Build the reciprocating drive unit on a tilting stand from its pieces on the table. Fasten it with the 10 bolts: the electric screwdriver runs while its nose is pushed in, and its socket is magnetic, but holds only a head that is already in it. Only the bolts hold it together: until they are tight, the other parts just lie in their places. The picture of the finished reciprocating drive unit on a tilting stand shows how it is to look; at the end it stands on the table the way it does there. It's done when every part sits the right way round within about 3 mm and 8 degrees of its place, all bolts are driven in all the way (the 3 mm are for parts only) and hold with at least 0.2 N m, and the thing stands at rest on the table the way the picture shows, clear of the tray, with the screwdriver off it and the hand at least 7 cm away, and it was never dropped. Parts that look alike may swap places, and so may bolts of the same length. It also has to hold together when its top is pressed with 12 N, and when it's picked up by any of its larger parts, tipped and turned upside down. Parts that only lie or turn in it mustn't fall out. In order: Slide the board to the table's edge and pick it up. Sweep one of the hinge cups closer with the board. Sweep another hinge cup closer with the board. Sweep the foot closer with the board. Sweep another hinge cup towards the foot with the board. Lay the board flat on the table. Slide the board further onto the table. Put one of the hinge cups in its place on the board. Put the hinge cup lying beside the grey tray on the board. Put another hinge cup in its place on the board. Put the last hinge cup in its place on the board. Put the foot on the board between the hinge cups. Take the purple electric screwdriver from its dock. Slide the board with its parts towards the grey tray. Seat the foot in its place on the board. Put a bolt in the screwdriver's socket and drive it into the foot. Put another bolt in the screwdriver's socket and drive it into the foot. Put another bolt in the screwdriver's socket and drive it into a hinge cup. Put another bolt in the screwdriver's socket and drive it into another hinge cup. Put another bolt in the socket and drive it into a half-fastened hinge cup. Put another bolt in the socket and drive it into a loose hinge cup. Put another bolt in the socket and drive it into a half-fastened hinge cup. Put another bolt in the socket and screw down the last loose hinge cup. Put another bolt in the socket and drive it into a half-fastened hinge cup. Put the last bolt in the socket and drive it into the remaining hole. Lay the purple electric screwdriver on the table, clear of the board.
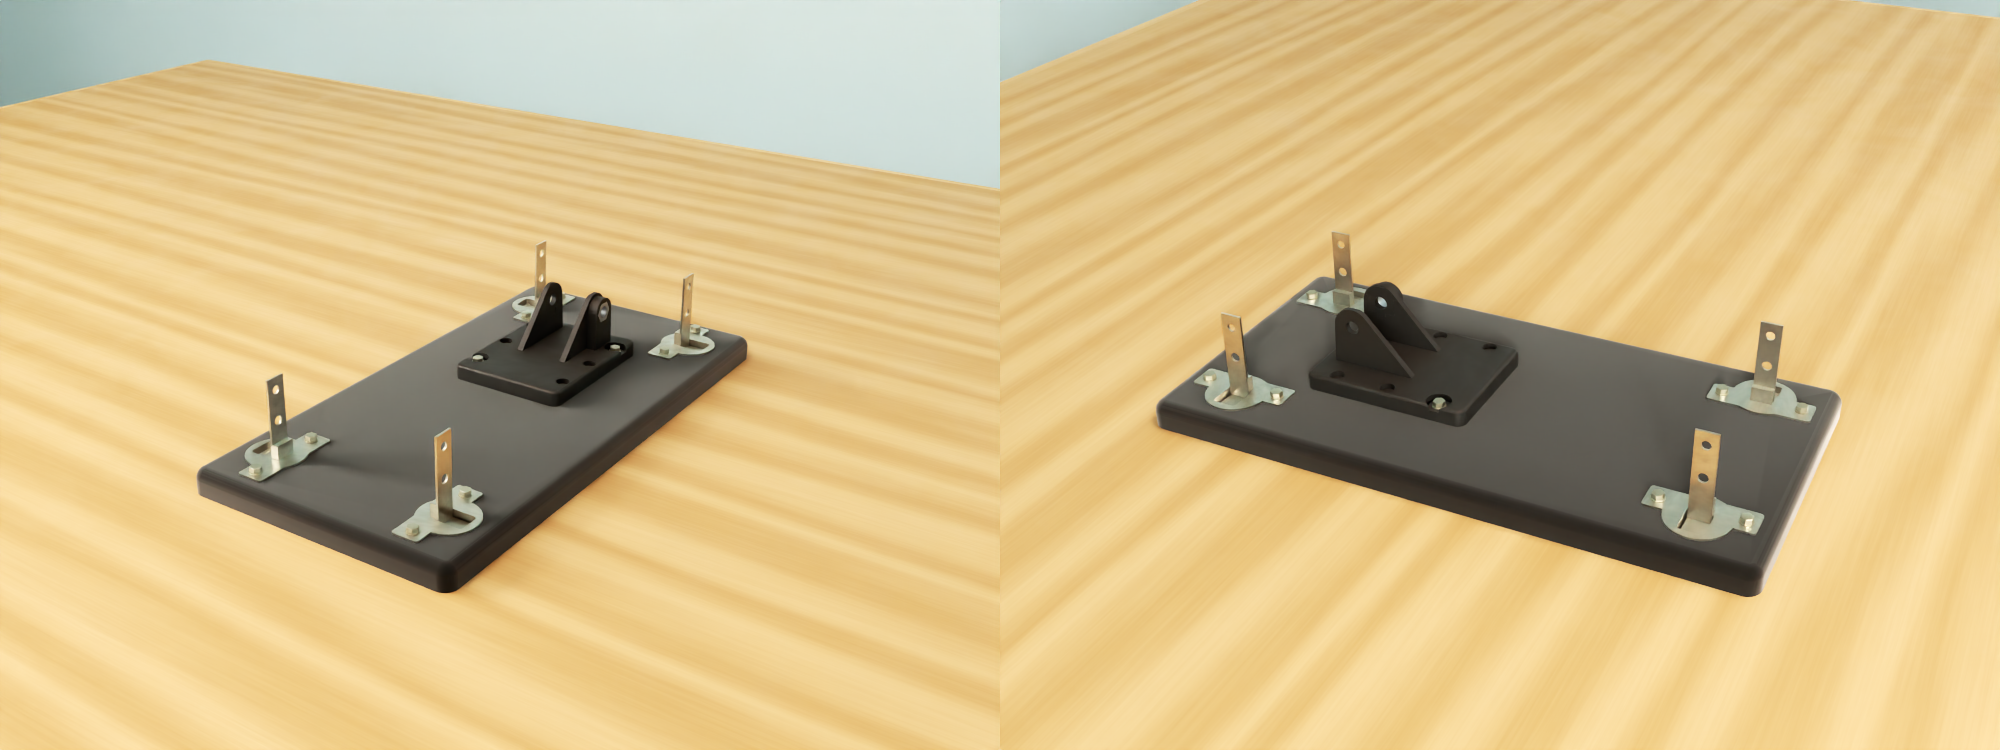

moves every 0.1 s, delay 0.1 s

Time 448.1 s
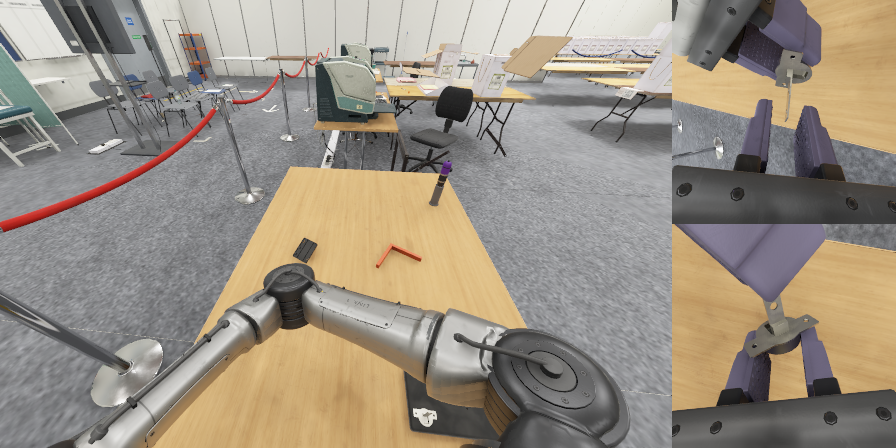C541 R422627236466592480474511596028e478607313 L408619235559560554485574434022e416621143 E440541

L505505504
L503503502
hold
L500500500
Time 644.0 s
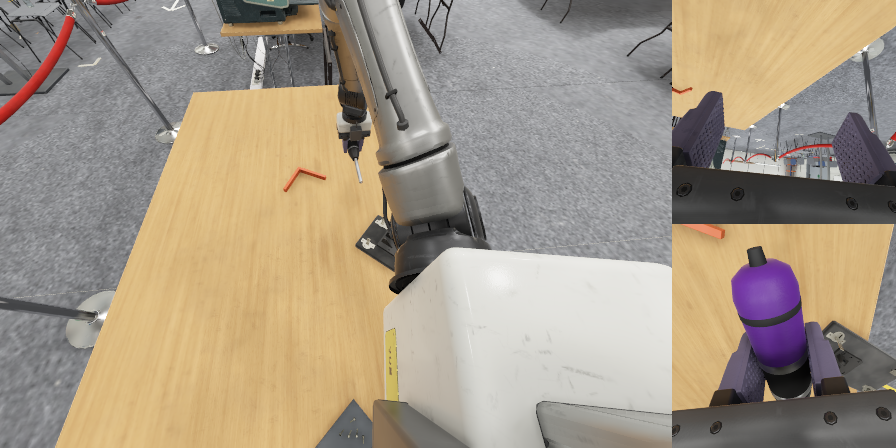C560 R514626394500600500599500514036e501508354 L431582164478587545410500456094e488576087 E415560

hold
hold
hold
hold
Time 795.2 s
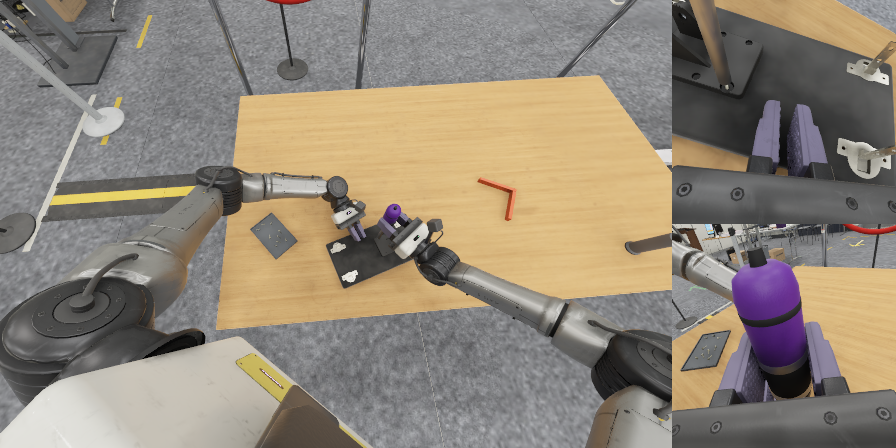C568 R532638312433500574574499567036e608589230 L520677309549545425416500445011e428620321 E534568

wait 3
R500501500
R500503500
R500505499
R500505499
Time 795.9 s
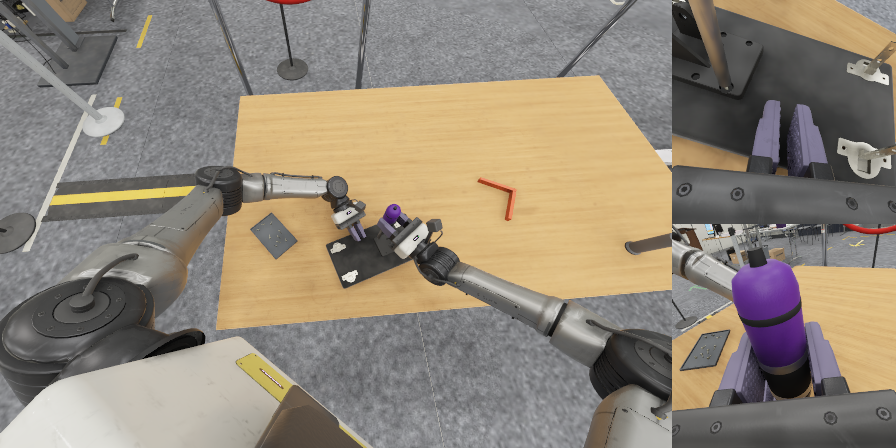C568 R532639312433500574574499567036e608590230 L520677309549545425416500445011e428621321 E534568

R500505500
R499506500
R499506499
hold
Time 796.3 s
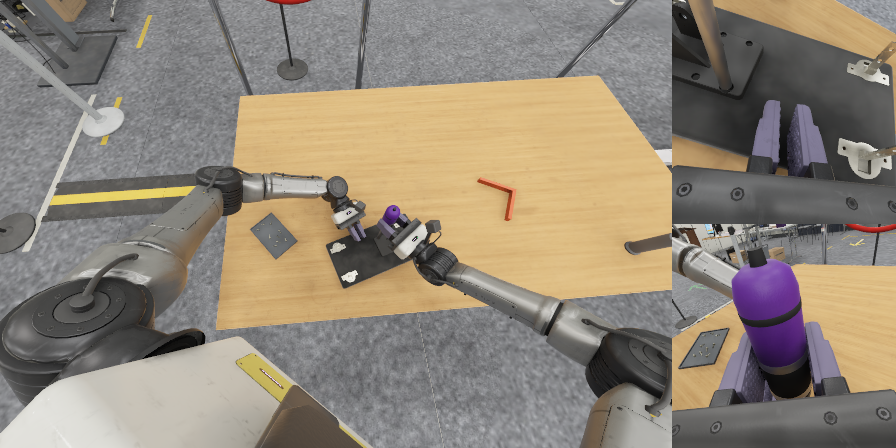C568 R532641312433500574574499567036e607591230 L520677309549545425416500445011e428621321 E534568

hold
R499504499
R499505499
hold
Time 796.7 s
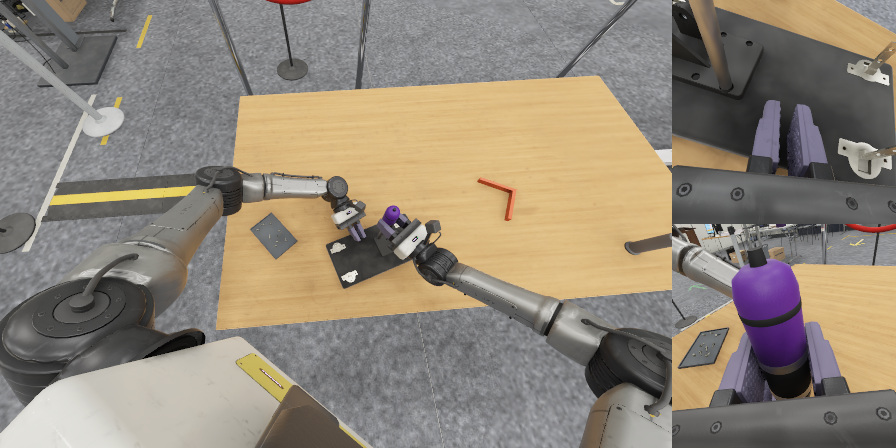C568 R533641312433500574574499567036e607591230 L520677309549545425416500445011e428621321 E534568

hold
hold
R499505499
hold
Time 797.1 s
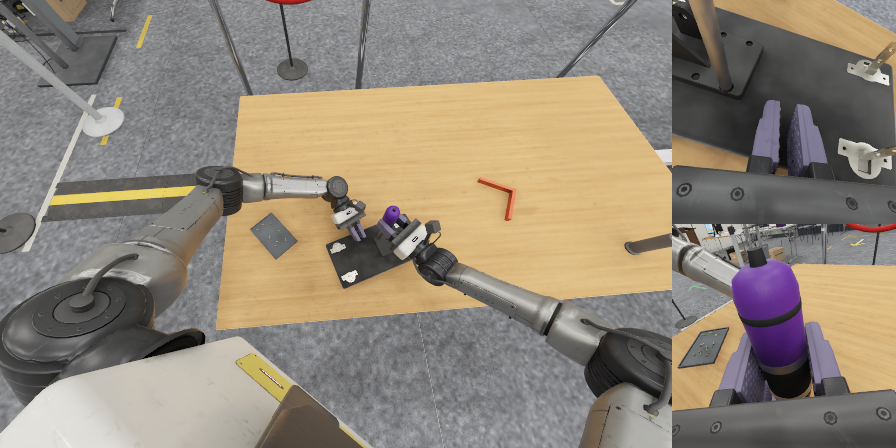C568 R533641312433500574574499567036e607591230 L520677309549545425416500445011e428621321 E534568

hold
hold
hold
R499505499
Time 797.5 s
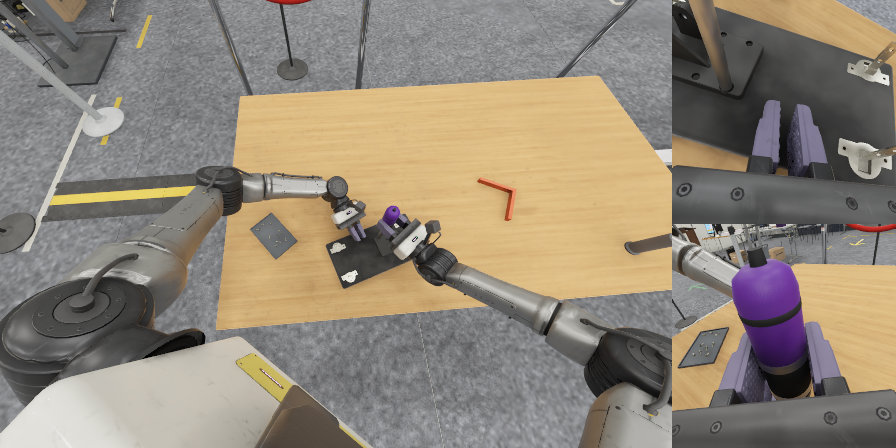C568 R533641312433500574574499567036e607591230 L520677309549545425416500445011e428621321 E534568

hold
hold
hold
R499505499
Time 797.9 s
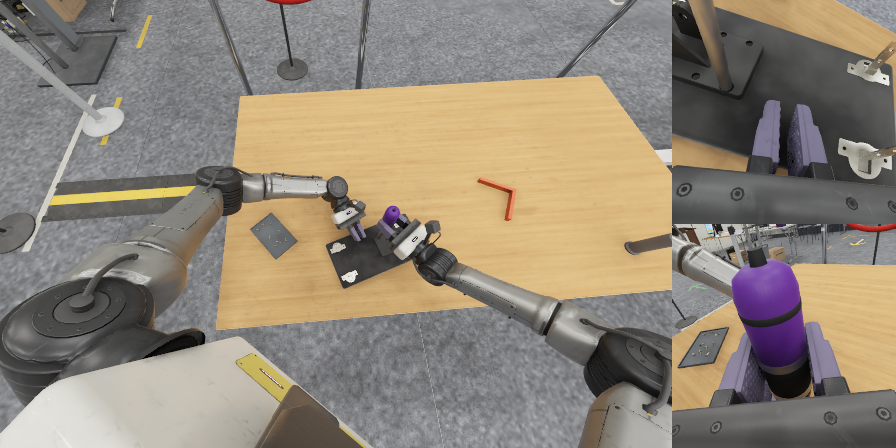C568 R533641312433500574574499567036e607591230 L520677309549545425416500445011e428621321 E534568

hold
hold
hold
R499505499
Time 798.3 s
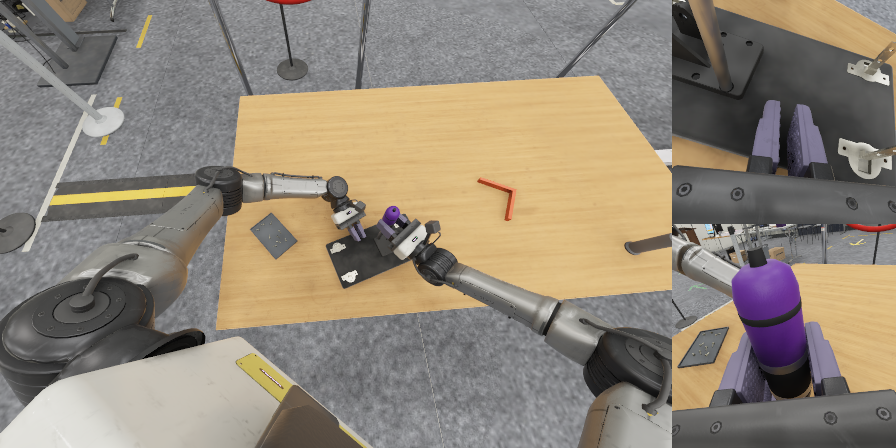C568 R533642312433500574574499567036e607591230 L520677309549545425416500445011e428621321 E534568

hold
hold
hold
R499505499
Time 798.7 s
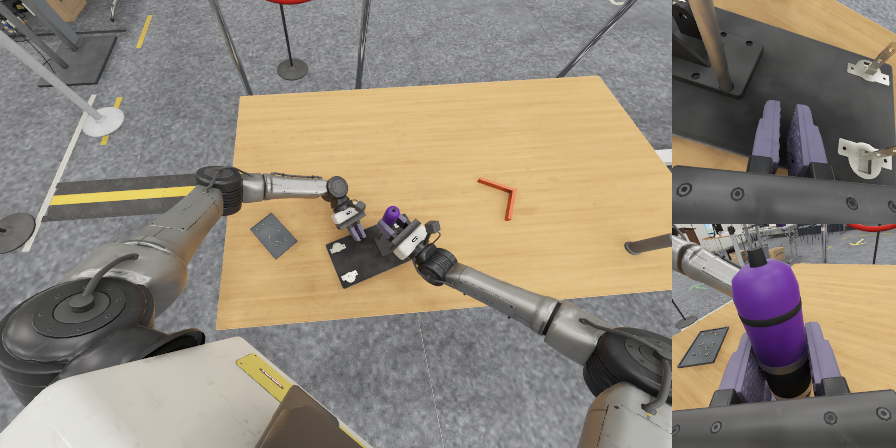C568 R533642312433500574574500567036e607592230 L520677309549545425416500445011e428621321 E534568

hold
hold
hold
hold
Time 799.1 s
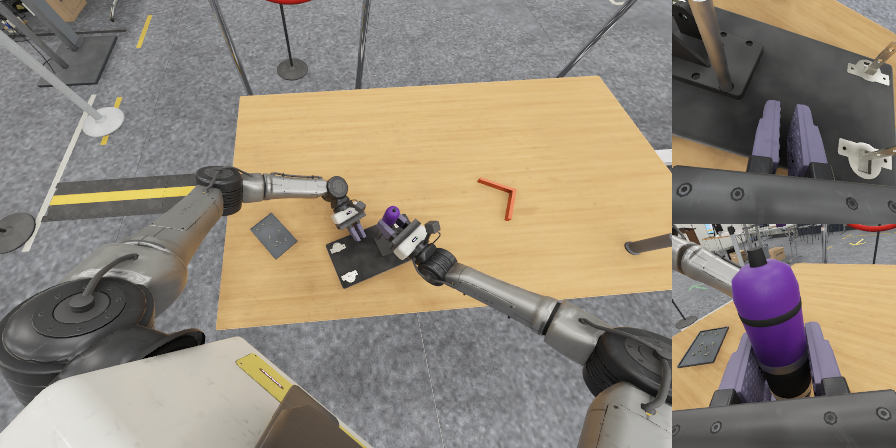C568 R533642312433500574574500567036e607592230 L520677309549545425416500445011e428621321 E534568

R499505499
hold
hold
hold
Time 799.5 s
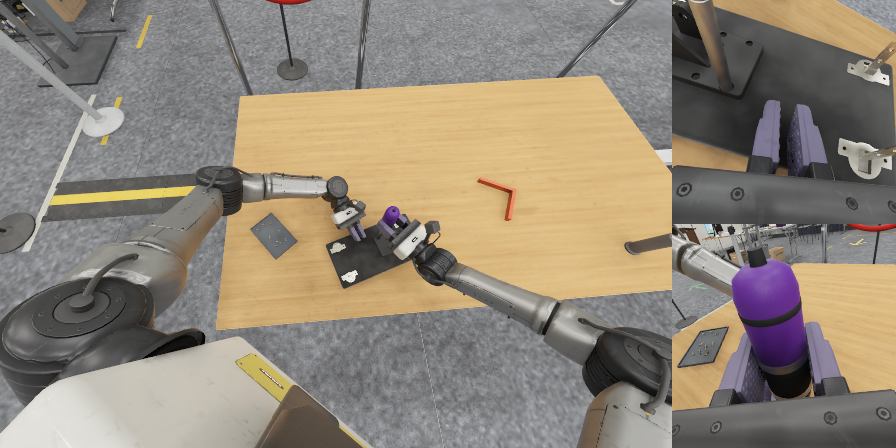C568 R533642313433500574574500567036e607592230 L520677309549545425416500445011e428621321 E534568

R499505499
hold
hold
hold
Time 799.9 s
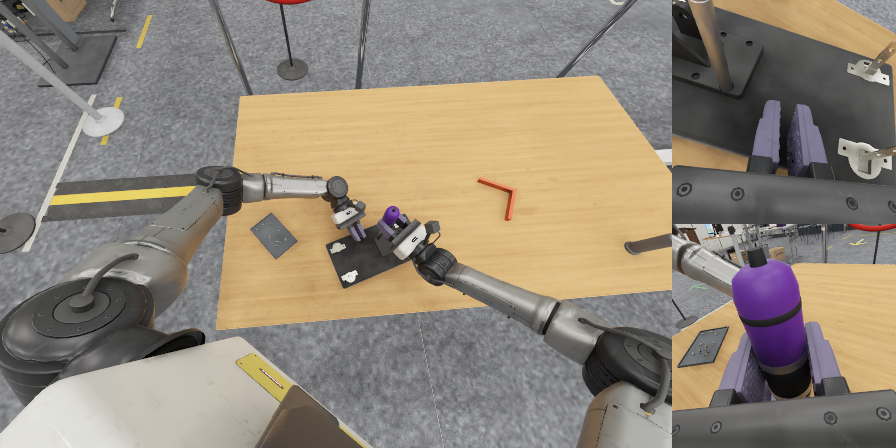C568 R533642313433500574574500567036e607592230 L520677309549545425416500445011e428621321 E534568

hold
hold
hold
hold
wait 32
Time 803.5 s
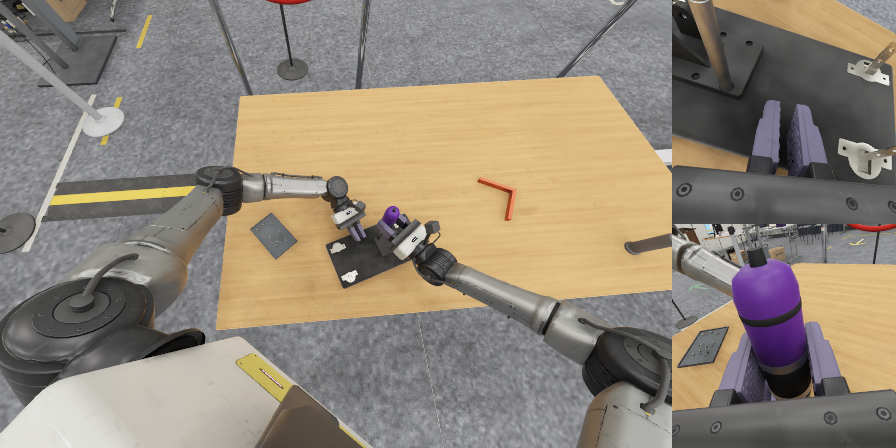C568 R533642313433500574574500567036e607592230 L520677309549545425416500445011e428621321 E534568

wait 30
R499503499
R499501499
R499499499
R499498499
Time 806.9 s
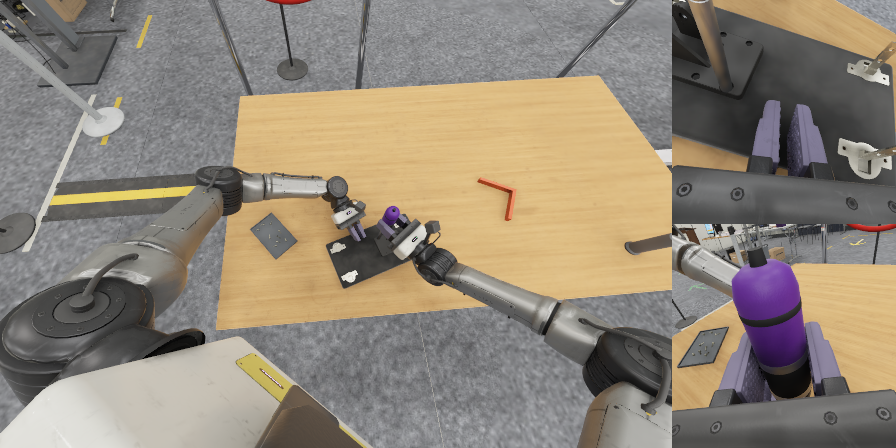C568 R533641313433500574574499567036e607591230 L520677309549545425416500445011e428621321 E534568

R499496499
R499493499
R500486499
R501481499
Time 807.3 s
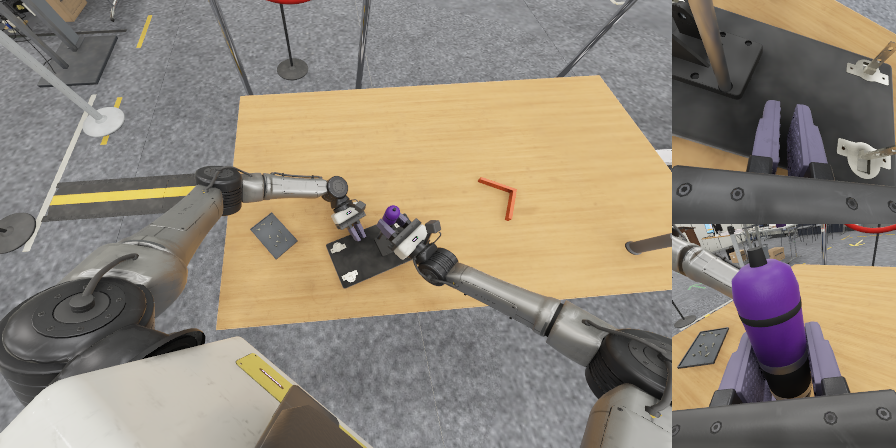C568 R532639312433500574574499567036e608590229 L520677309549545425416500445011e428620321 E534568

R501476500 L499503499
R499472500 L499500499
R499474500 L499494499
R500481500e504487499 L500485500
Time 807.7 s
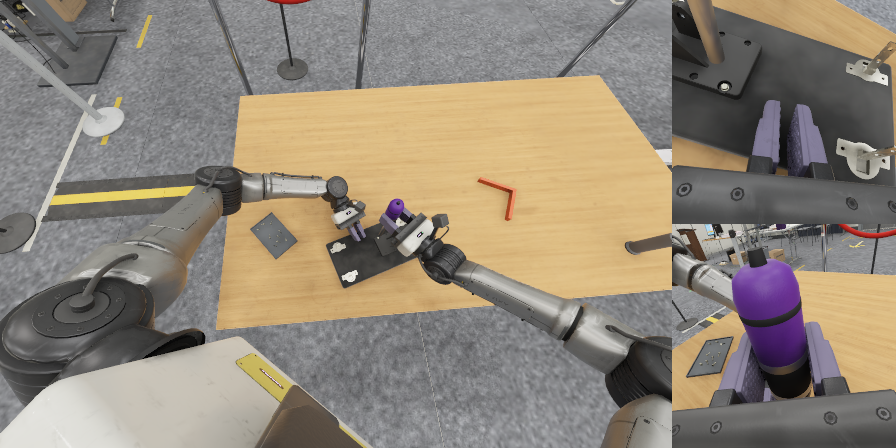C568 R532629312433500574574499567036e611584227 L520677308549545425416500445011e427620321 E534568

R500488500 L498480501501500500503
L493478502503500501500
R498497501 L484480502506501503500
R496498501 L474487502510502505497
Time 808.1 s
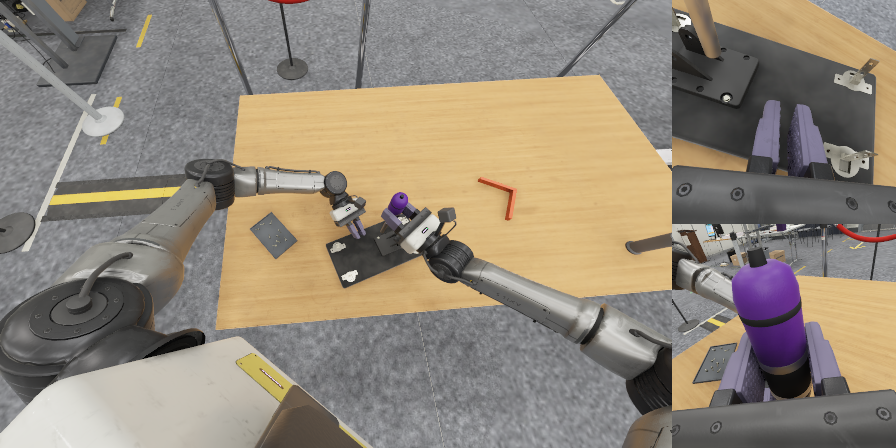C568 R532624312433500574574499567036e612581227 L518668309548549427416501445014e421614325 E534568

R489496503500499500500 L464494503514502506500
R479494504 L455501504517502507500e464471505
R468490506500498500500 L451504505519503508506
R461487508500498500500 L450505507519503509500
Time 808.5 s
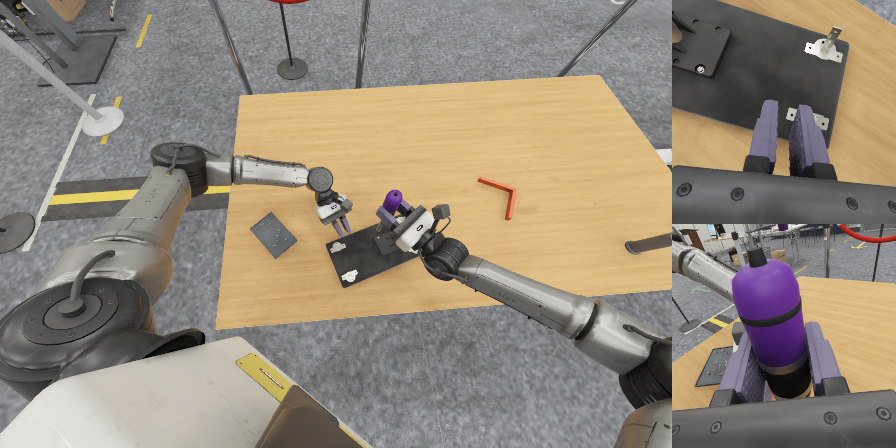C568 R528622313432500573573499568036e610582229 L504666309542565437415504448013e410605327 E534568

R456485508500498500500e481501525 L450506507519503509500
R453484507500498500500 L449506506519503509500
R454484507501498500500e476491531 L449505505519504509500
R459487508500498500500 L451503506518504510500
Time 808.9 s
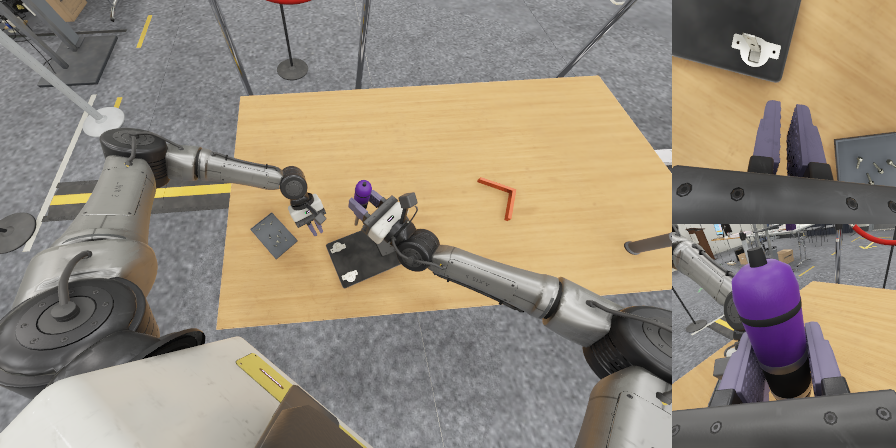C568 R506616317430500571571499570036e599583243 L479669312528587460411507454010e391593324 E534568

R469490506500498500500 L451503506518504510500
R481492504 L451505507518504511500
R490496502 L452506506518504511500
R496498501 L455506506517504510500
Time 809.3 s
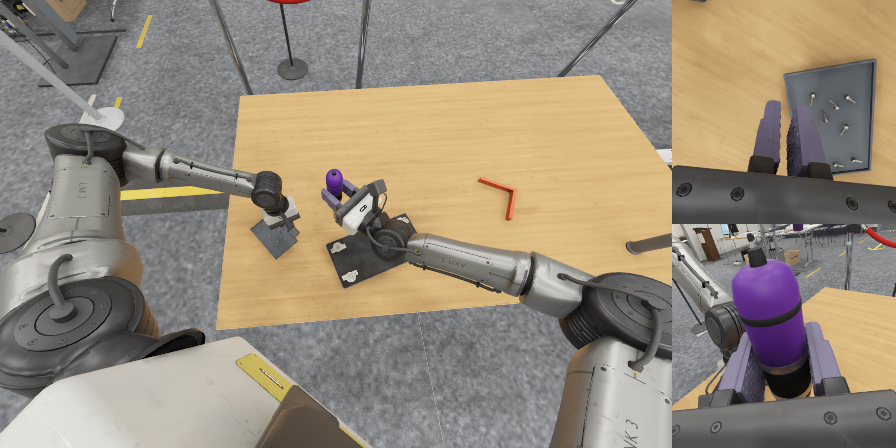C568 R495612319428500569569499572036e593580250 L458670314512598484408505461010e379586318 E534568

L461507506514503508500
L470510504511502507500
L481514502507502505500
L492516501e504503502
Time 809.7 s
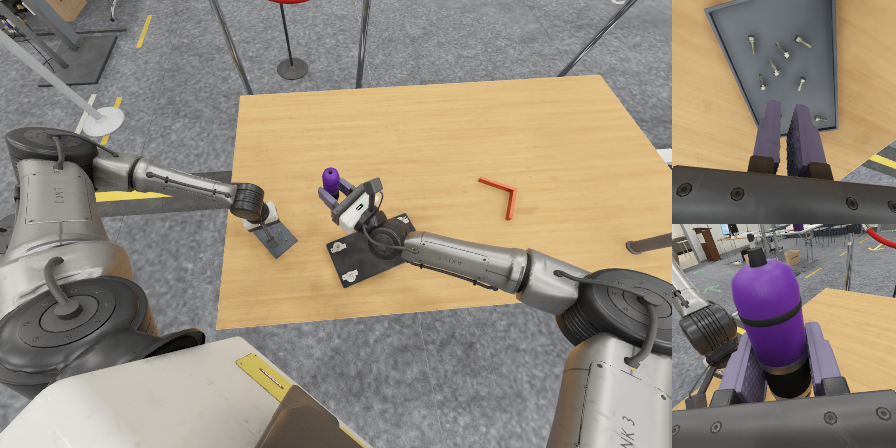C568 R494611319428500569569499572036e593579250 L443673316501600502406501465010e374584314 E534568

L498514501501500501500
L500510501
R500500500 L500506500
hold
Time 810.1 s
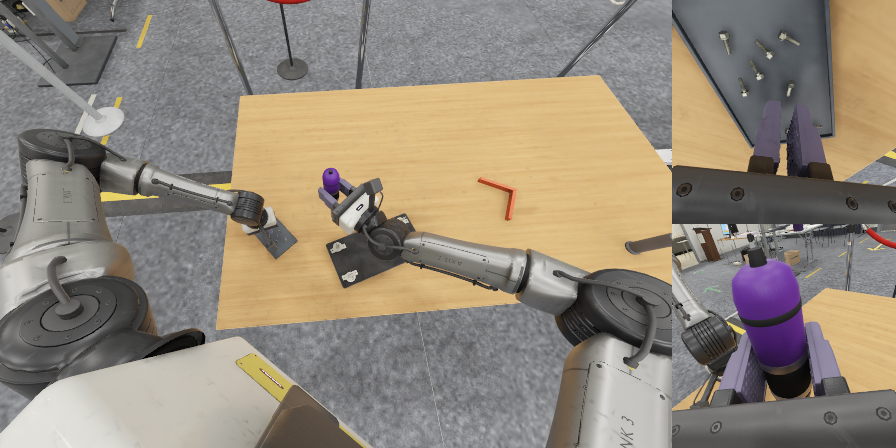C568 R494612319428500569569499572036e593580250 L441680316498600505406500466010e375586315 E534568

hold
hold
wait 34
L500503500
L500505500
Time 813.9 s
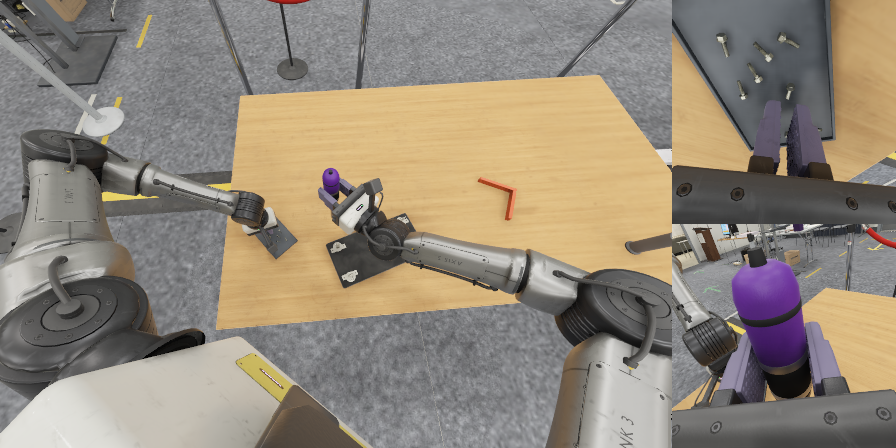C568 R494612319428500569569499572036e593580250 L441680316499600505406500466010e375586315 E534568

L500506500500499500500
L500506501
L500506501
L500506501
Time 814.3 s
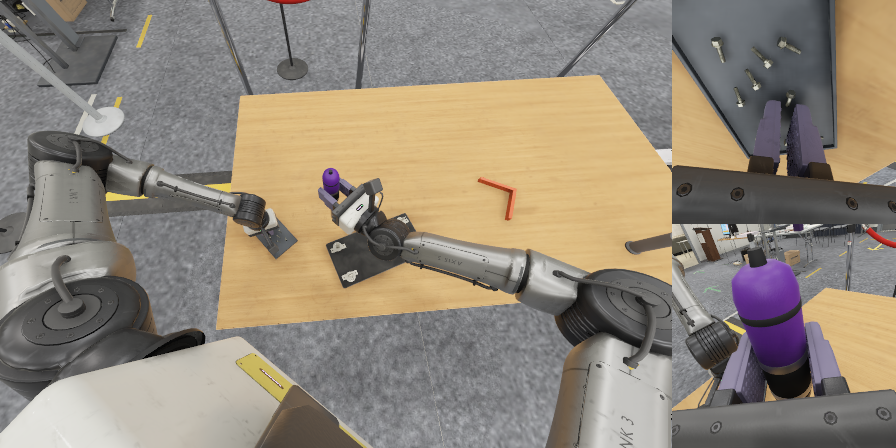C568 R494612319428500569569499572036e593580250 L441682316498600505406500465010e376588315 E534568

L500505500
L500503500
L500500500
hold
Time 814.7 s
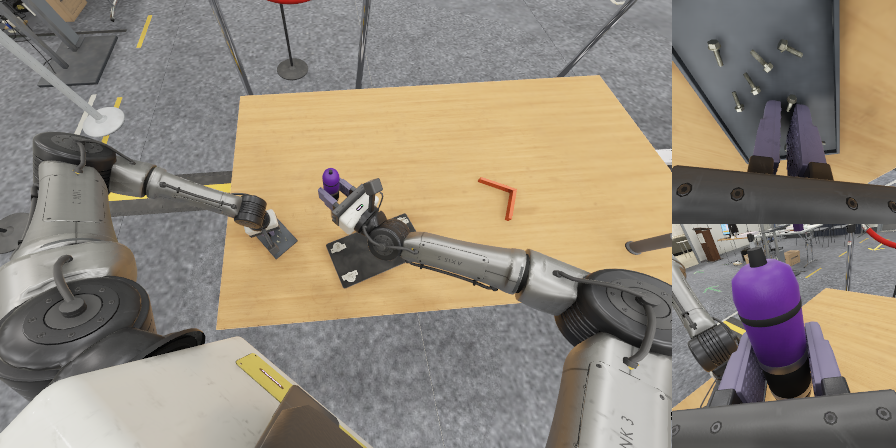C568 R494612319428500569569499572036e593580250 L441684316498600505406500465010e377589315 E534568

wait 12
L500500500500500500490
hold
hold
hold
hold
